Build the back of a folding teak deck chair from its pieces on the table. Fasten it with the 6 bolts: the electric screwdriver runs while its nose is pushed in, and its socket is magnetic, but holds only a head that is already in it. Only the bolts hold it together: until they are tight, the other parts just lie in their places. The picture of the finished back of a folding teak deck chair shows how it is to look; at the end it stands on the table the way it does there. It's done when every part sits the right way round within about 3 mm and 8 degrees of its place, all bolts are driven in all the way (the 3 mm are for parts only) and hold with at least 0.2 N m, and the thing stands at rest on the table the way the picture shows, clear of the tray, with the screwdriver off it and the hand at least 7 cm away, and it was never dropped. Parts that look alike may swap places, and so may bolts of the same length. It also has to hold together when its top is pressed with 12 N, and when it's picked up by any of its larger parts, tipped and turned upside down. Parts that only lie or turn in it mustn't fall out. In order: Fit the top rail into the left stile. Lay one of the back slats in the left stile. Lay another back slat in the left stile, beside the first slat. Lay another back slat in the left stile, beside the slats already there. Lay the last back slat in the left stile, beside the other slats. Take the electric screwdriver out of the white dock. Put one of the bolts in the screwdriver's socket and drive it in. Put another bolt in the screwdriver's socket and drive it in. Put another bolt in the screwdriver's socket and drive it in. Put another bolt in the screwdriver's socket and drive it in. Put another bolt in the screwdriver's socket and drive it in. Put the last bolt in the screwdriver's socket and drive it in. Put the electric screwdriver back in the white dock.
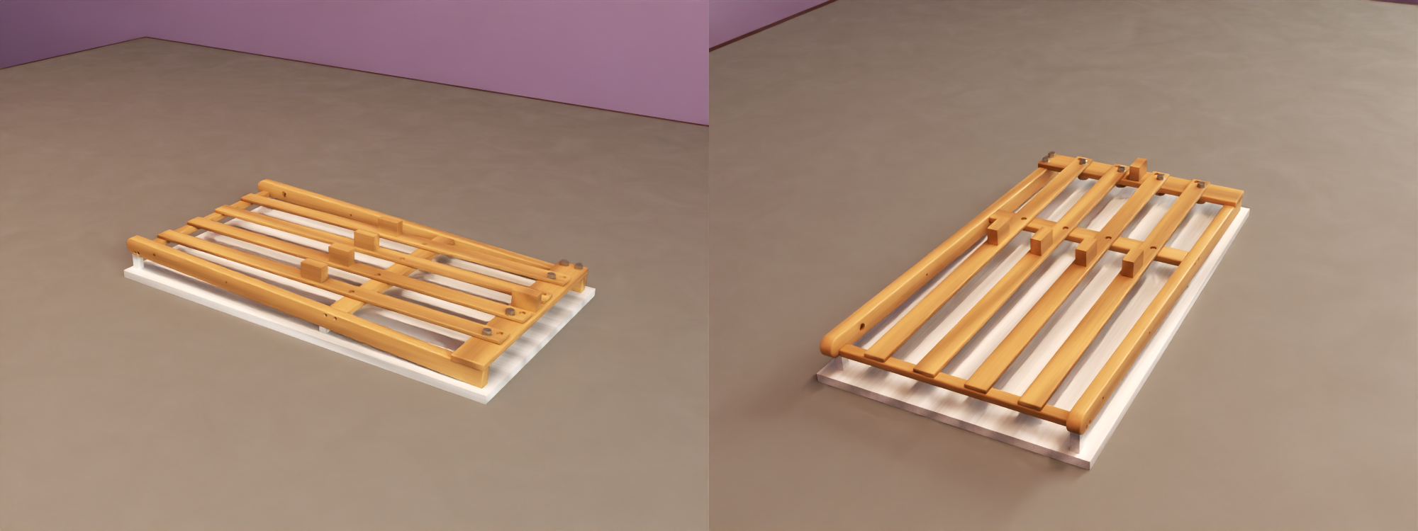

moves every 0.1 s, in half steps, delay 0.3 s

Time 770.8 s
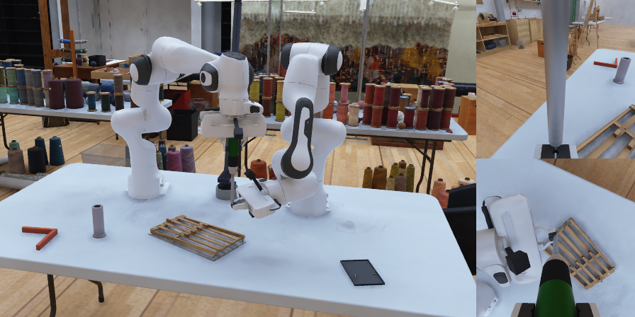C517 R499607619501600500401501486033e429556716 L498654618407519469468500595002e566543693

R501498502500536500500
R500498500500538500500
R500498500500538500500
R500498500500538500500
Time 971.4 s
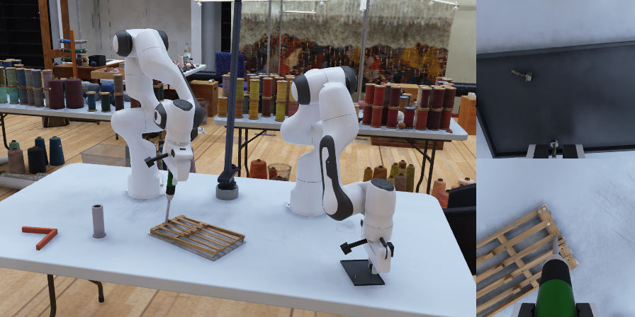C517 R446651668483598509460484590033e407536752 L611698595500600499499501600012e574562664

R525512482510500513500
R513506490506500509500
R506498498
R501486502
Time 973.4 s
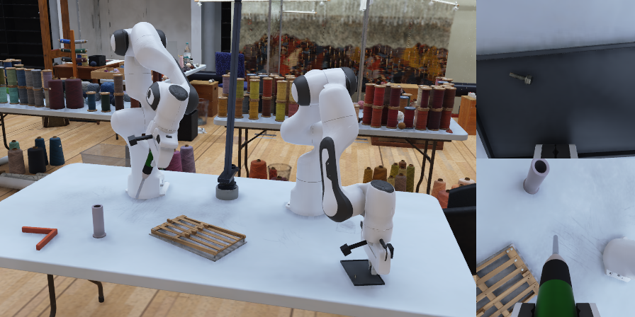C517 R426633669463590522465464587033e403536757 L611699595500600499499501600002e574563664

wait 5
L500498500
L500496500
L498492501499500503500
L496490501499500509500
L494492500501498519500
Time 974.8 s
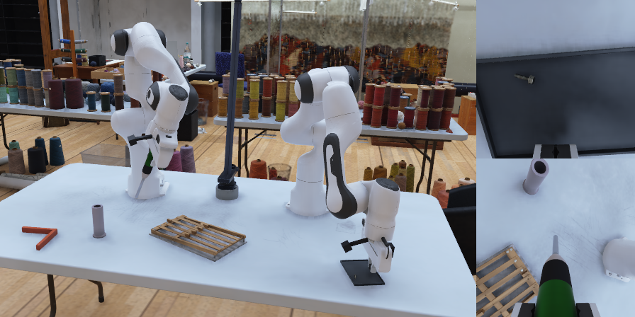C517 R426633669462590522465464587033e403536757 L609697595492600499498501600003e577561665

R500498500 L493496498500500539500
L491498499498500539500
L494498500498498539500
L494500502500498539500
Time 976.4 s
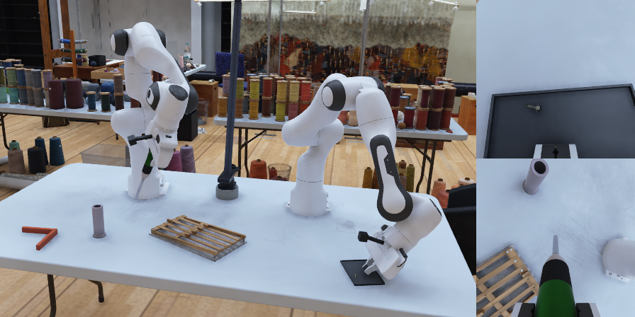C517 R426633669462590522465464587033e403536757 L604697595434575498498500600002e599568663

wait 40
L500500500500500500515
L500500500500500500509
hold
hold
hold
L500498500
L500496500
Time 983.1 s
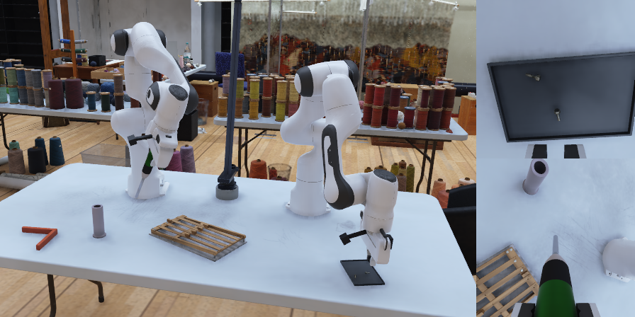C517 R426633669462590522465464587033e403536757 L608690595498600499498501600014e577557670

hold
hold
hold
hold
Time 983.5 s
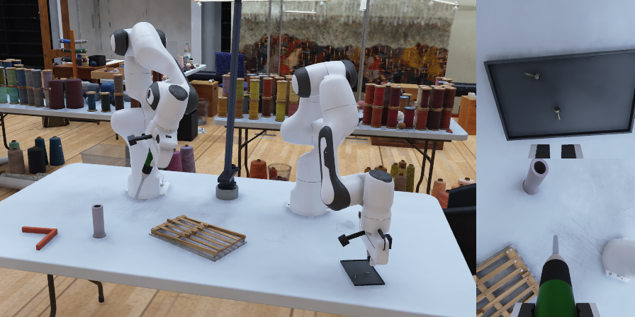C517 R426633669462590522465464587033e403536757 L608691595500600500498500600009e575557669

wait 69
L500502500500498500500
L501506502500496500500
L501512502500490500500
L501518504500482500500
L500526504500478500500
L500532506500478500500
L500530504500486500500
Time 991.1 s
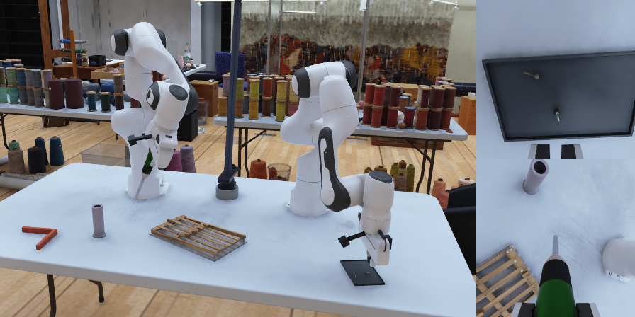C517 R426633669462590522465464587033e403536757 L608692596500600499495501600009e575558669

L501524504
L499518503
hold
L500506500
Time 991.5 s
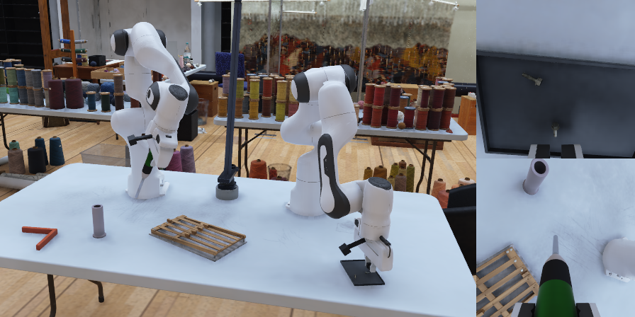C517 R426633669462590522465464587033e403536757 L609698596500600500480501598009e574561665

L501504497500500500491
hold
hold
hold
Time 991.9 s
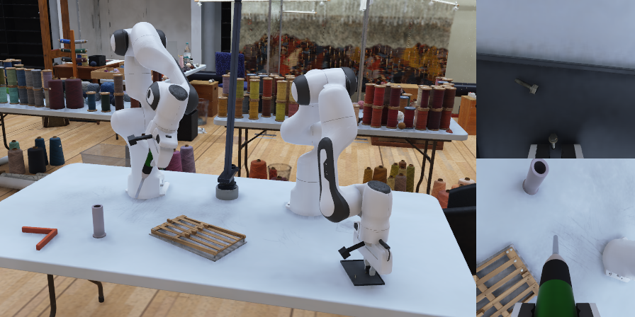C517 R426633669462590522465464587033e403536757 L609700597500600499480501598009e574562664

hold
hold
hold
hold
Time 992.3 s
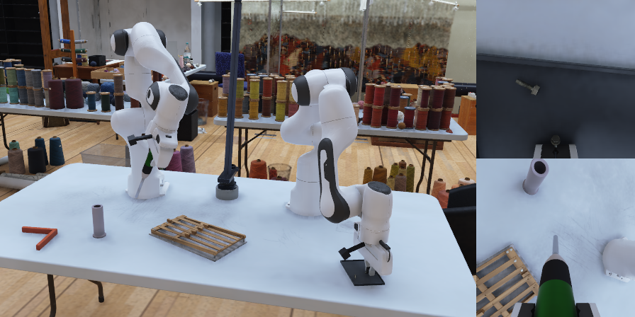C517 R426633669462590522465464587033e403536757 L609700596500600500480500598002e574563664

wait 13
R506496498 L498496501
R513492490 L498482501
R529484480499500496500 L486464503498500501500
R544476470494500491500 L460450507498498505500
R559466460490500487500 L430446512496498512500
R571462451489500483500 L412450517494498522500
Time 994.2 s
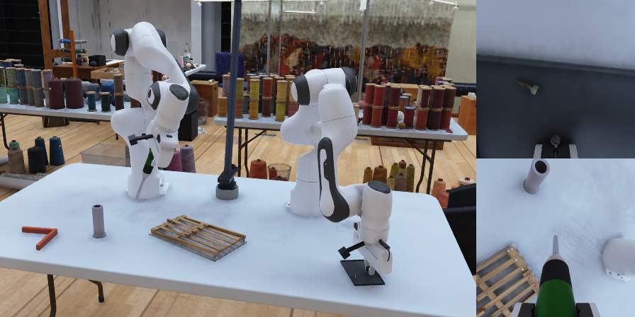C517 R427632668462590522465464587033e404536756 L608699597500600500480500598002e574562664

R576460447488500481500 L407458519493498531500
R578458446486500480500 L406466517490498536500
R578458446485500478500 L406470517489498539500
R580458445485500478500 L405472520490498540500
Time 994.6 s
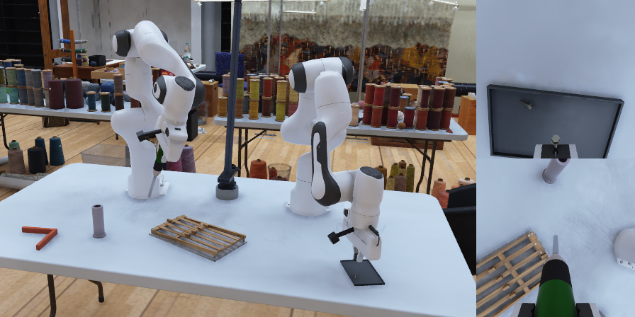C517 R439626660471594517462472588033e406536753 L596689599492600496479503598002e573553674

R578460446487500477500 L405470520490498540500
R578458446485500478500 L405470520492498540500
R575458445486500480500 L403468516490498540500
R578458446490500485500 L403468514490498540500
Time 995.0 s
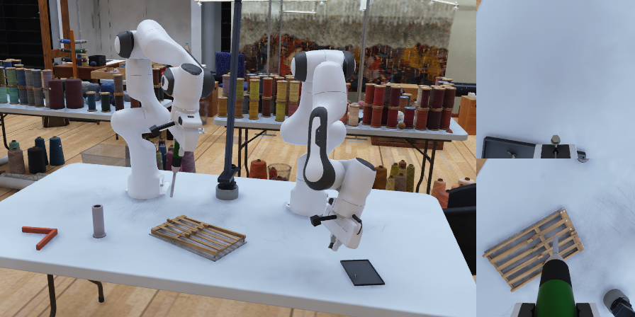C517 R455617649485599508459487590033e409537748 L576682603467594488476505597002e576547682

R578460448494500491500 L403468514490498540500
R578460448 L403466516492500540500
R577460449 L406466517490500540500
R578460446 L407466515490498540500
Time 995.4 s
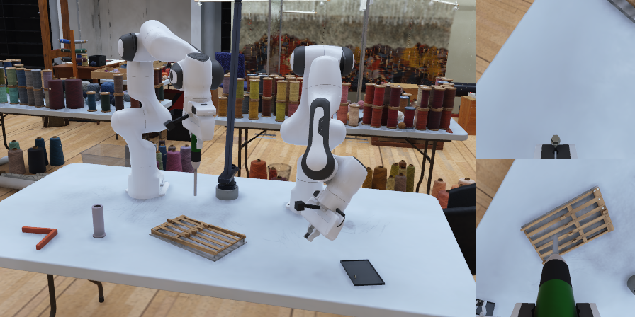C517 R471609638499600500459500591033e414539741 L556675607444580480473505596002e575544688

R577464449 L407468515490498540500
R573474450e556556440 L404466518490500540500
R559488458 L404464518490500540500
R535508475 L405464520492500540500
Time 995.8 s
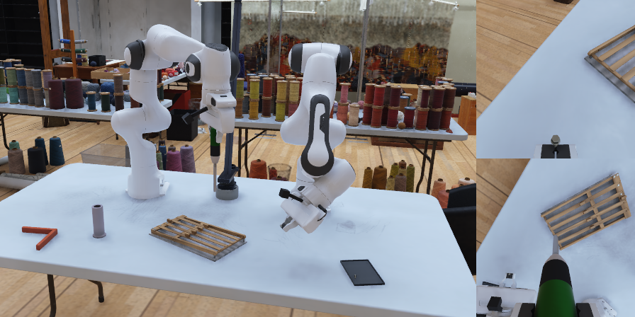C517 R488600627500600499459501591033e423547728 L537668610425561474470504595002e574543691

R511518489 L405466522491500538500
R501512497 L407466519493500533500
R497502499499500498500 L416468516494500524500
L440476511497500514500
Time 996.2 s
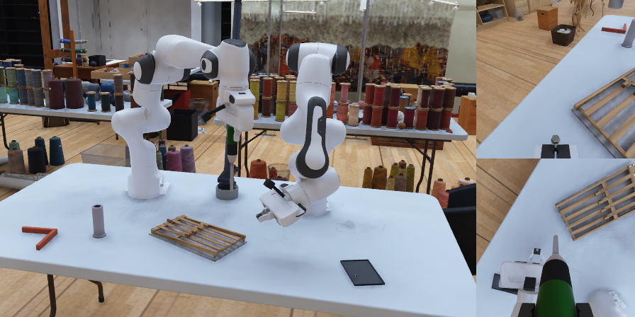C517 R500598619500600499458501591033e432557717 L517661614412536471469502595002e572543691

R500498500 L462486508
L484494504
hold
hold
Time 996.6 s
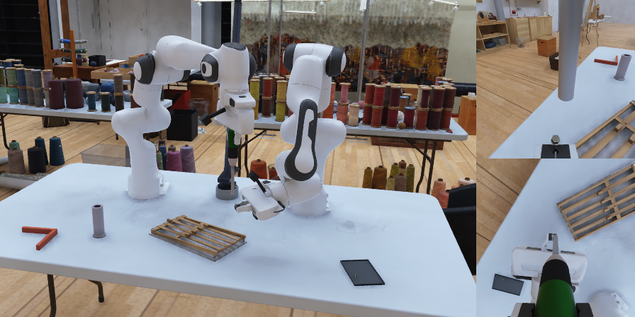C517 R500600619501600498458502591033e432557717 L500655617407519469469500595002e568543691

hold
hold
hold
R500498500 L500500500
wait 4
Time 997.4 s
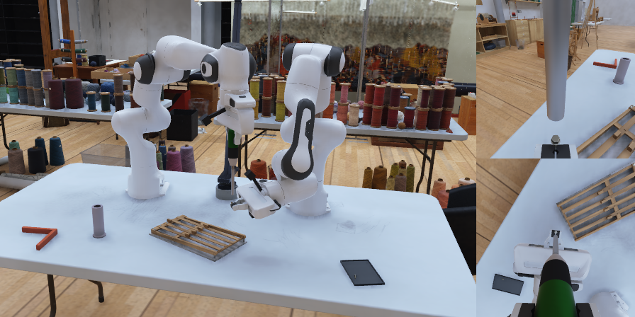C517 R500600619501600499458502591033e432557717 L498654618407519469469500595002e568543691

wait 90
R500500500
R497506499
R497514499
R497518499
R500520500
R500518500
R498512501
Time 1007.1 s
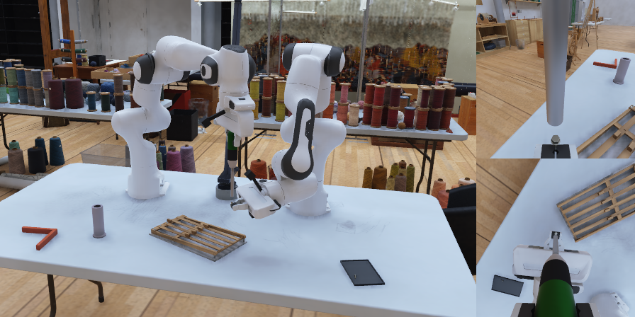C517 R499602619501600499458502591033e432557717 L498654618407519469469500595002e568543691

R498506501
R500502500
R500504500
hold
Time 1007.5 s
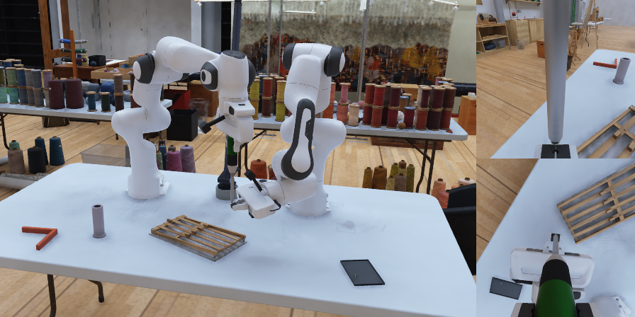C517 R499606618501600499458502591033e431556717 L498654618407519469469500595002e568543691

R500500500
R501500502
R501500502500498500500
R500500500500494500500
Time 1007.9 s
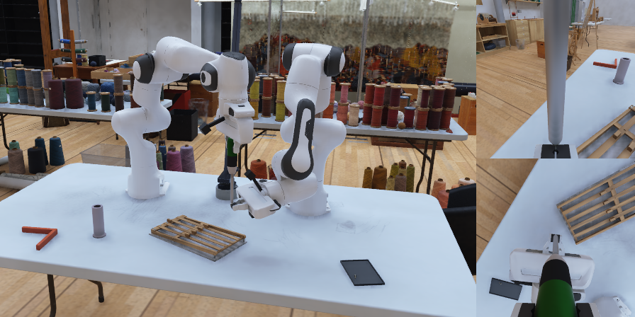C517 R499607618501600499458502591033e431556717 L498654618407519469469500595002e568543691

R498498501500486500500
R498498501500476500500
R500498500500468500500
R500500500501464502500
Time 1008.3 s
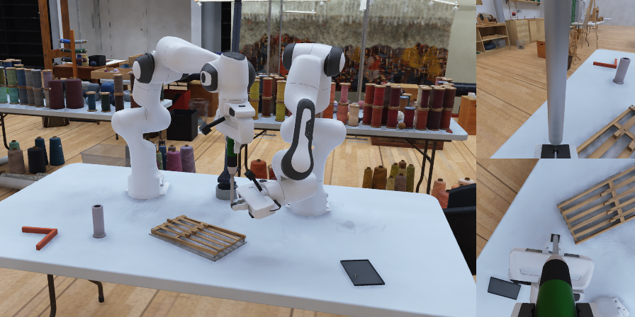C517 R499607619501600499455502590033e431556718 L498654618407519469469500595002e568543691

R499500498500464500500
R500500500500462500500
R500500500500462500500
R500500500500462500500
